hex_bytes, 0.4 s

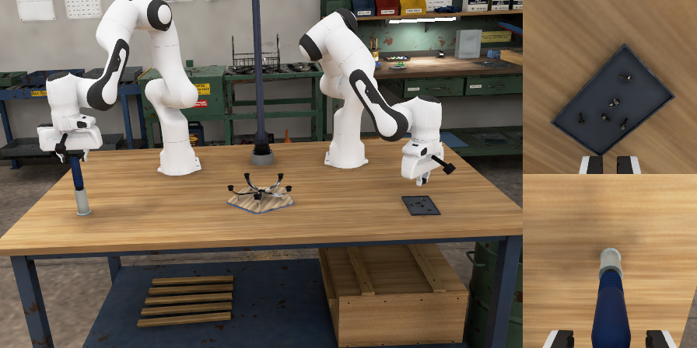R -659 525 1601, 0 100 1, -100 0 -1, 56. L 516 640 1559, 0 100 0, -75 0 -66, 11. Camera 1493, -1 36 93, 100 4 0

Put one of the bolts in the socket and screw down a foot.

7F4803916800800800CDD8C38378CC80E7F02CFDE2
